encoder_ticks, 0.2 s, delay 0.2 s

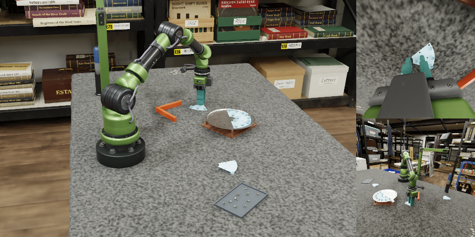R joints -37 53 12 71 -30 68 62, 386 373 782, 0 0 -100, -50 -87 0, 23. Camera -90 -1337 1534, 19 88 -43, 98 -21 1
1625,2646,2185,2854,1704,2818,2753,23

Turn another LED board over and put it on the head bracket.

1625,2654,2184,2855,1707,2808,2757,23
